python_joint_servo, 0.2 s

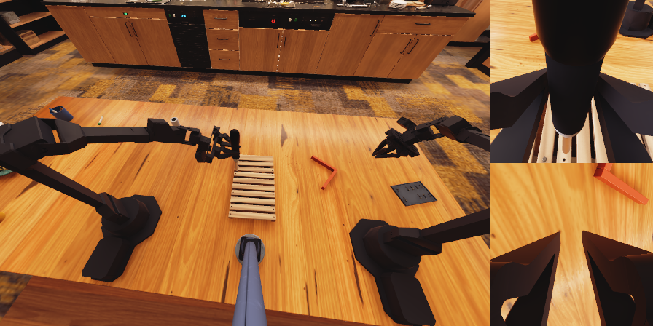R joints -20 1 112 28 73 -20, 401 -493 126, 9 45 -89, 15 88 46, 17. L joints 41 -2 124 95 43 64, 300 81 198, 4 -94 -34, -100 -5 1, 29. Camera -87 8 659, 58 6 -81, 11 -99 0
right.servo_j([-0.341, 0.023, 1.956, 0.495, 1.272, -0.344])
right.gripper.move(0.017)
left.servo_j([0.708, -0.027, 2.167, 1.656, 0.757, 1.111])
left.gripper.move(0.029)

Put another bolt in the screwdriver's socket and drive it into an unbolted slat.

right.servo_j([-0.411, 0.042, 1.924, 0.395, 1.255, -0.448])
left.gripper.move(0.025)
